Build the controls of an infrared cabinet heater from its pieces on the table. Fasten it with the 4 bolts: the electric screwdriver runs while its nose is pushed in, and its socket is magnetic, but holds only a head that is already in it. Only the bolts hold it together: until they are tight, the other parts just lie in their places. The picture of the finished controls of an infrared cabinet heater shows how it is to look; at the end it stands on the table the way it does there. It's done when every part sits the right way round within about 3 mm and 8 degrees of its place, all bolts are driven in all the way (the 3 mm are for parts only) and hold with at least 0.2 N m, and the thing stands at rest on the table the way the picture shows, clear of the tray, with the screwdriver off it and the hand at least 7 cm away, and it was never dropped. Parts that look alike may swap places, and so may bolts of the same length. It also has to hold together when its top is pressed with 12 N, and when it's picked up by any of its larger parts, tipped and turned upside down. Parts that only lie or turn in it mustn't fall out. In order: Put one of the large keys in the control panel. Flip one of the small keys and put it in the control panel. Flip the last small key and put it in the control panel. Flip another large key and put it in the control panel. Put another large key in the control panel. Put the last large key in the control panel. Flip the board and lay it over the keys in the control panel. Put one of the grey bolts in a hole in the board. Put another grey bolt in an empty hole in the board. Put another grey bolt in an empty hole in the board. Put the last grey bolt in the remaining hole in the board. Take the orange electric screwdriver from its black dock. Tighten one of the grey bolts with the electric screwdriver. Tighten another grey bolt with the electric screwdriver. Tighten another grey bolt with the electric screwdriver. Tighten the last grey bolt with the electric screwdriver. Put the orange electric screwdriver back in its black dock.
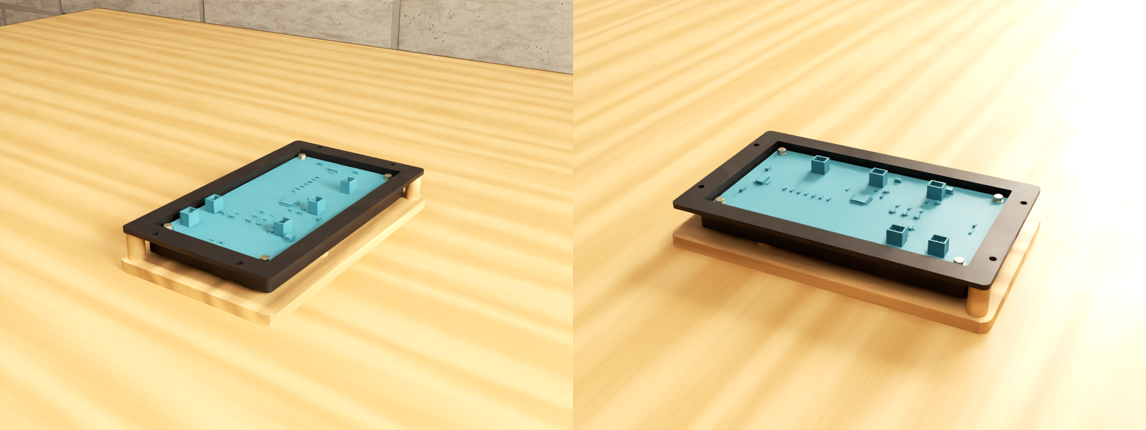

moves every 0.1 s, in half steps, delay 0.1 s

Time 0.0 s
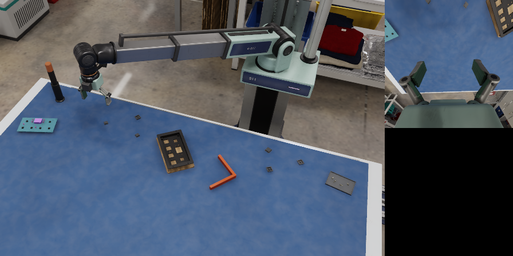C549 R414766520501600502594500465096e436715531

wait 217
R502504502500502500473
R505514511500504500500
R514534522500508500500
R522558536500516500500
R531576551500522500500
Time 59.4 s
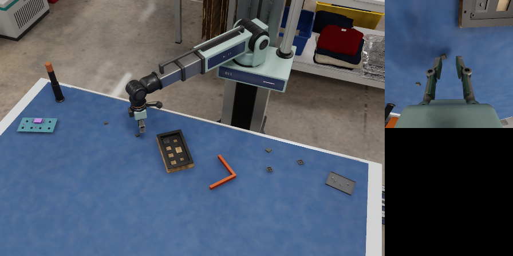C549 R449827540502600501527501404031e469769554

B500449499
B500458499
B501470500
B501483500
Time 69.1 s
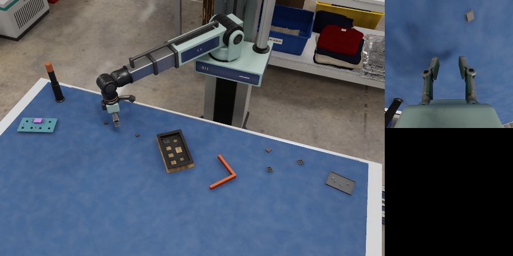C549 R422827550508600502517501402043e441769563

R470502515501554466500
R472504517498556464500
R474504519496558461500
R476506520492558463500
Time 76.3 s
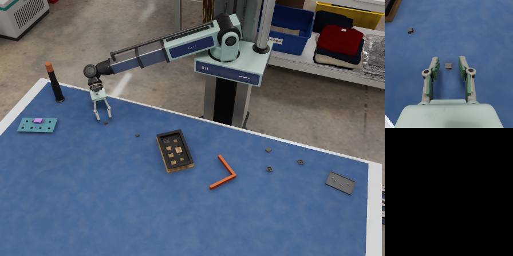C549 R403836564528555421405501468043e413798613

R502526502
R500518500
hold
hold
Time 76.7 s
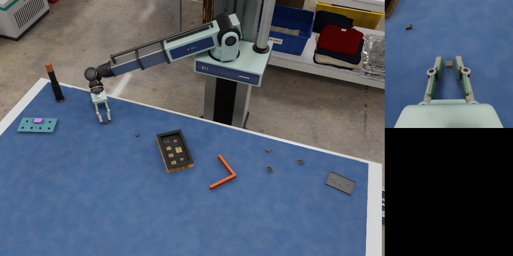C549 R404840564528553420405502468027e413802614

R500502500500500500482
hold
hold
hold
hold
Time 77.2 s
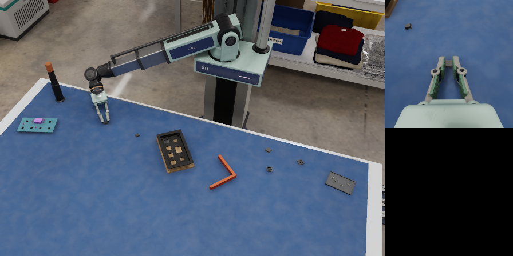C549 R404840564528553420405502468015e413803614

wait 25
R500492500
R502480500
R517462494506494503500
R538444482514486505500
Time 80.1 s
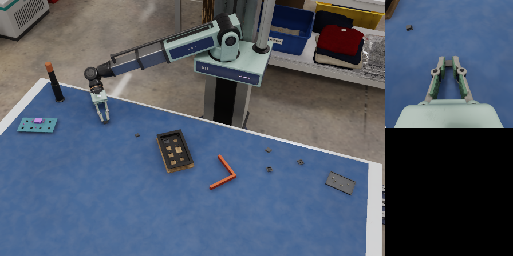C549 R404839564528554420405502468015e413802614

R566442468523474510500
R591454457533466515500
R606468448538460520500
R613478441540456524500
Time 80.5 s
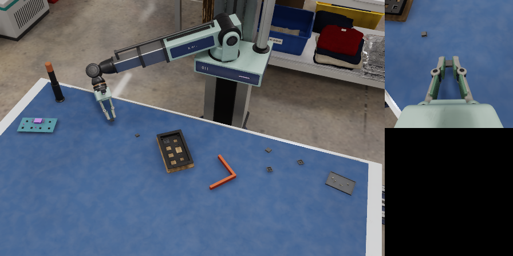C549 R415830559535566434411501454015e419789605

R615484437537456528500
R619490438535454530500
R619494440535454532500
R619496440533454533500
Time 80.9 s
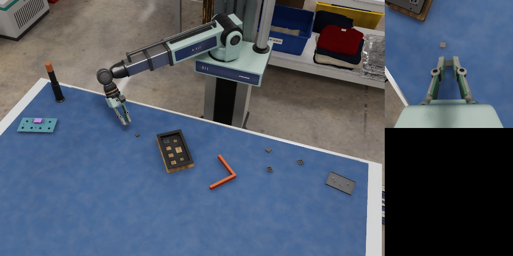C549 R435828548537584460426501433015e435778584

R619498440531456535500
R622500442526456539500
R624500442524456541500
R625496440522456542500
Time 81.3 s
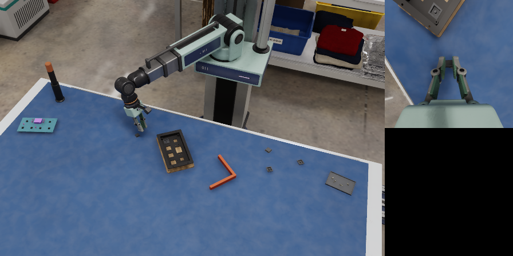C549 R453828539527595482443501418015e458772565

R625496438518456542500
R627498437516456544500
R629502439512456543500
R631506441509454545500
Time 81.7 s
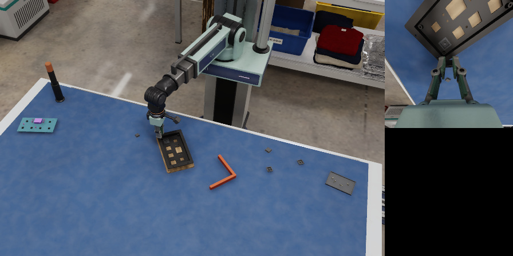C549 R476827527501600500469500405015e487769550

R632506443507454545500
R634504443503456547500
R632506443499456546500
R630512445497456546500
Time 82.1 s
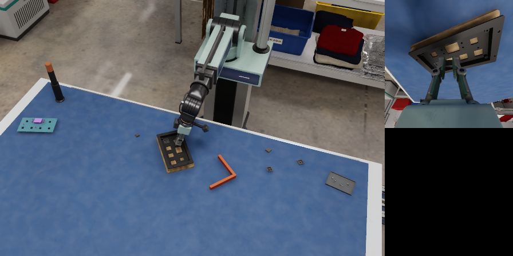C549 R496828519477597502492500400015e518771542

R622524448496456544500
R612538451494460540500
R588548463493468529500
R561552476494478519500
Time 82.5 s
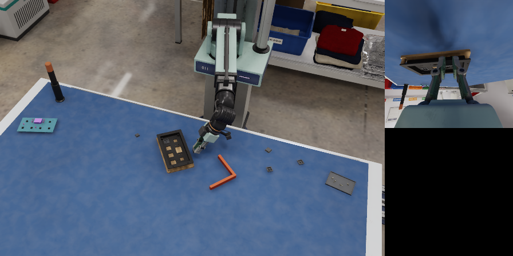C549 R519833509451587490519500402015e546778540

R533548487497488512500
R515538495498494504500
R504526498
R502514500500498500514
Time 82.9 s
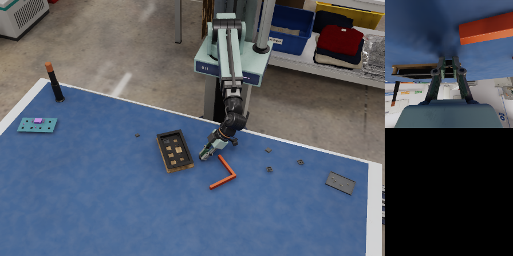C549 R524841507446583484526499404015e555787540

R500506500500500500512
hold
hold
R500504502502500500500
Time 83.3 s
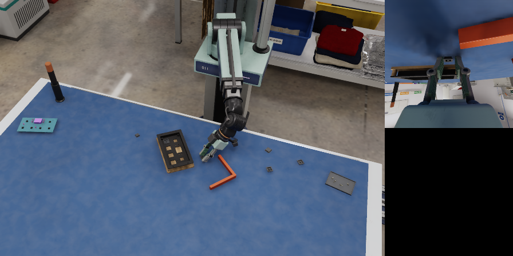C549 R525841506446582484527499404027e555788541

R498498502502500496500
R498490504505500492500
R496486504508500481500
R496482504512500465500
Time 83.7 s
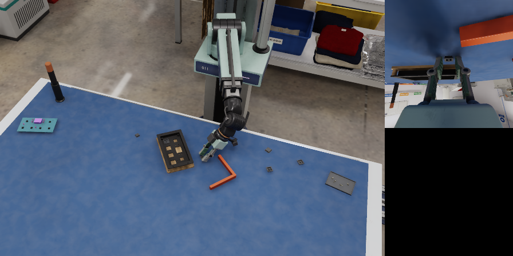C549 R524841507448584485527499404027e555787541

R494486501515500449500
R492490499518500442506
R492494497518500440500
R494496495516500445500
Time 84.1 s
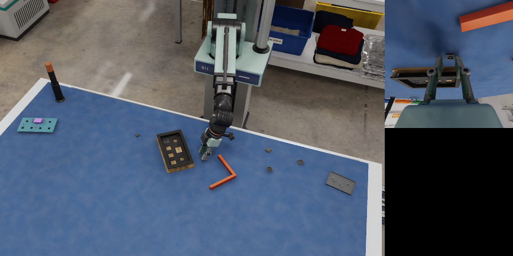C549 R523838507473596493527500404029e544780537

R496496496513500455500
R498498498509500469500
R498498500506500481500
hold
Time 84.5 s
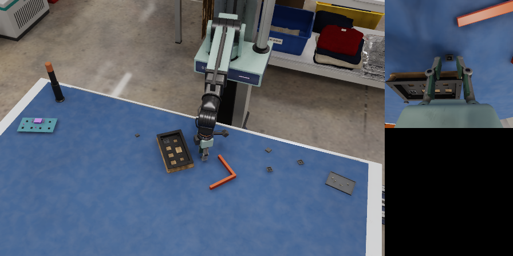C549 R523838506497600499527500404033e531777532

hold
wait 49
R500502498500500500494
R500506498502500498500
R500512496504498496500
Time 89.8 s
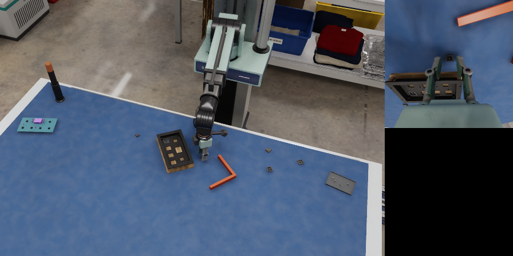C549 R523838506501600501527500404033e529777531

R498518498504498496505
R498518498502498498514
R500514500
R500510500500500500500
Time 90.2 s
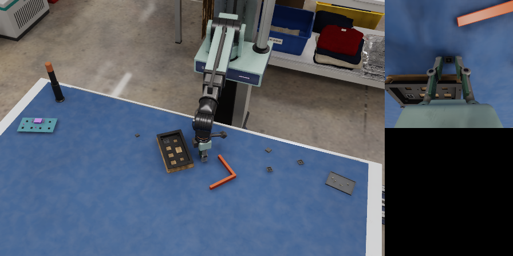C549 R523840506502600503528502404037e528779530

R500506500500500500484
R500502500500500500468
hold
hold
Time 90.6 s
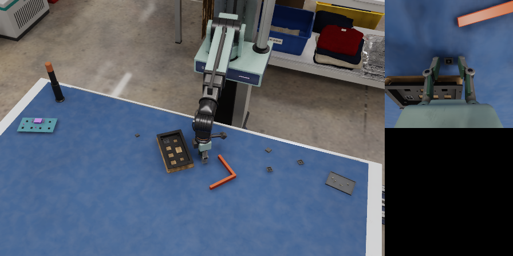C549 R523841506502600503528502404029e528780530

hold
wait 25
R500498500
R500488500
R498472500
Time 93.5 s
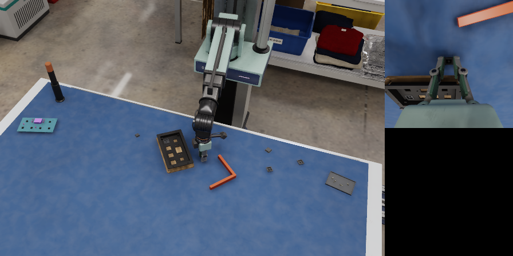C549 R523841506502600503528502404019e528780530

R486446499
R468428497
R436434494498502502500
R408454491
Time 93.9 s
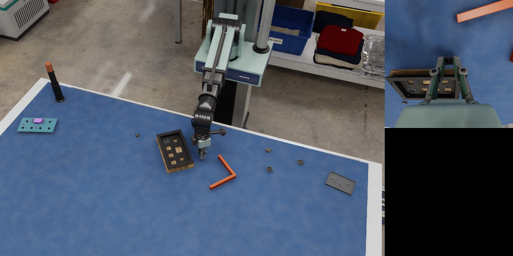C549 R521834506502600502528502404019e526774530

R399482490498502502500
R405502488
R429514491
R452516493
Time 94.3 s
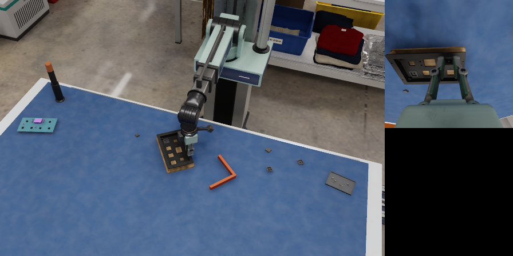C549 R506829504502600501527500404019e514770528

R474510495500500502500
hold
hold
hold
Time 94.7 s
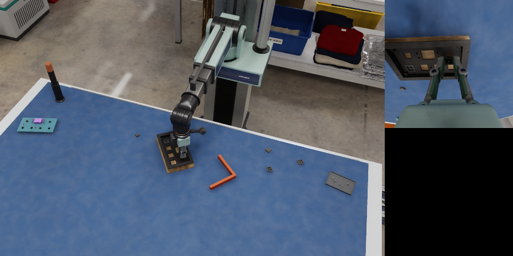C549 R499831503501600501527501404019e509772527

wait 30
R500502500
R500506500
R500510500
R500512500
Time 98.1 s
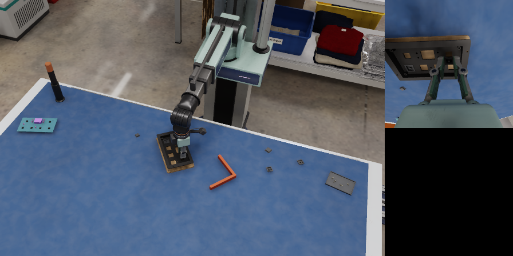C549 R499831503501600501527501404019e509772527

R500514500
R500514500
R500516500
R500516500
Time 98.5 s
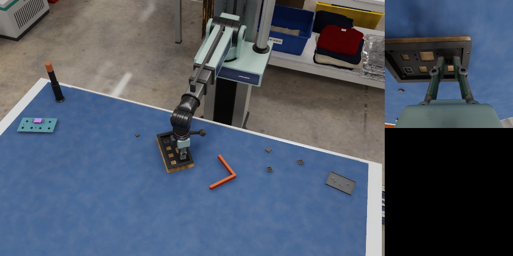C549 R499833503501600501527501404019e509774527

R500518500
R500518500
R500516500
R500512500
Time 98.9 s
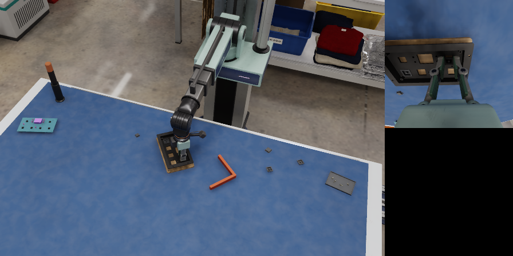C549 R499836503501600501527501404019e509776527

R500508500
R502506500
R502506500
hold
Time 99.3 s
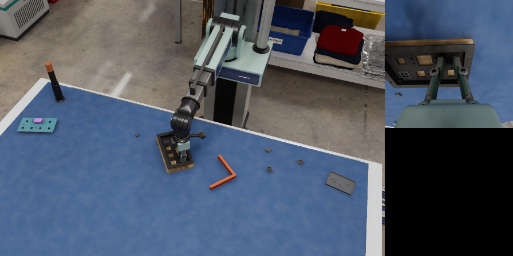C549 R499838503501600501527501404019e509778527

R500504500
hold
R500502500
R500502500
R500502500
hold
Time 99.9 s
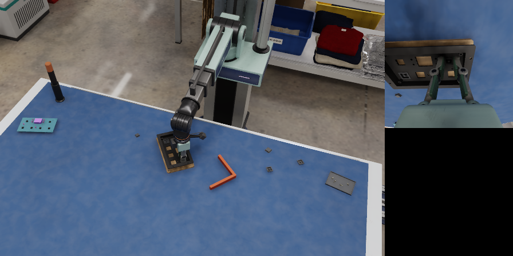C549 R500838503501600501527501404019e509778527

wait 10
R500500500
hold
R500500500500500500514
R500500500500500500506
hold
hold
hold
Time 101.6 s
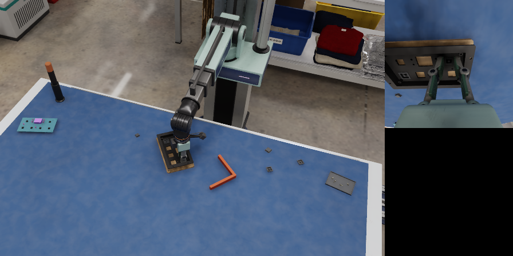C549 R500838503501600501527501404026e509778527

hold
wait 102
R500490500
R498476502500502500500
R485458511501510494500
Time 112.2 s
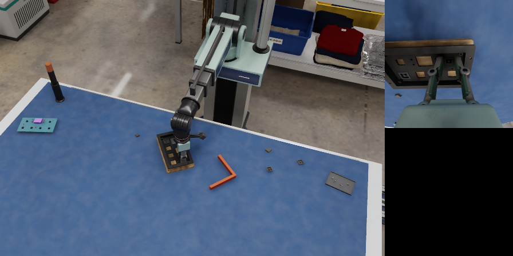C549 R500838503501600501527501404025e509778527

R468446523504522484500
R444450539505534472500
R425462551506544464518
R414478558502552458500
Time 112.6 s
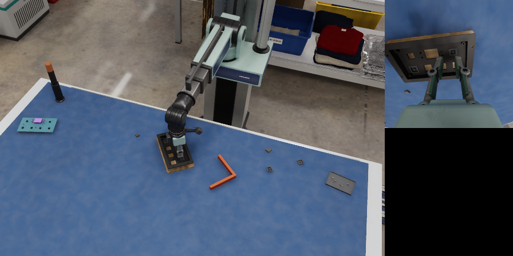C549 R495830506509600502517500401025e502772529

R409488561500554456500
R409496561496556455500
R409502561494554457500
R410506559490556457500
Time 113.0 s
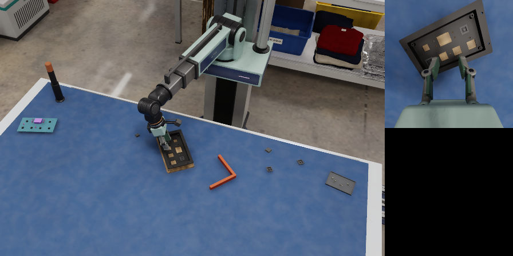C549 R482827515530595497490500400043e478772539

R409508561488554459500
R411510561484556460500
R413508564480554462500
R417512564478554464500
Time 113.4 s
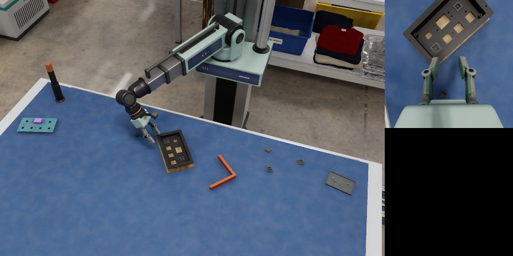C549 R467828525549585479459501409043e457778557

R421518564473554465500
R425526561475550469500
R432530555476546475500
R446530541482534482500
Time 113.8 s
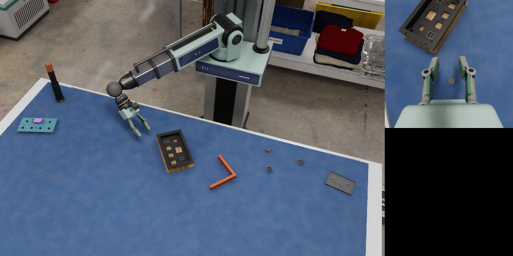C549 R451831537554566448430501429043e443788579

R463524528485524488500
R480516514491514493500
R491508507
hold
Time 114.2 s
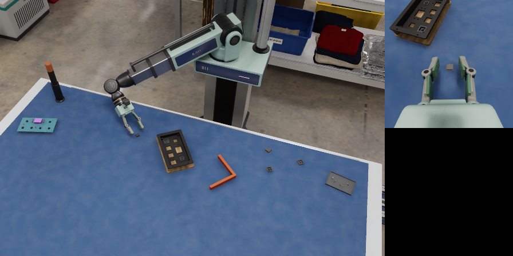C549 R444835543550555433419502441043e439797590

hold
hold
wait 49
R500502500500500500484
R500512500498504498500
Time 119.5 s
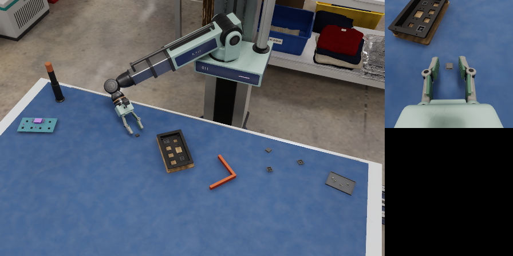C549 R444835543549555432419502442043e439797591

R500522502498506496500
R500526502498506496500
R500522502498504498500
R500516500
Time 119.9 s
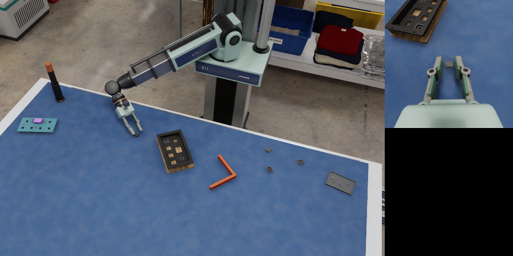C549 R444839543548553431417503444027e439800592

R500510500
hold
R500502500500500500482
hold
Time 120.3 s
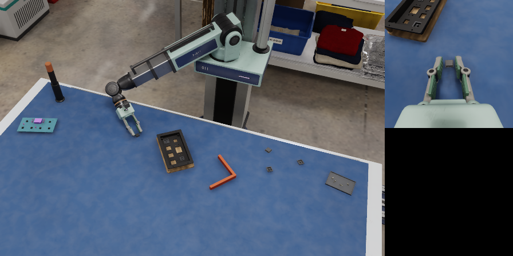C549 R444840543548553430417502445027e439802592

hold
hold
hold
hold
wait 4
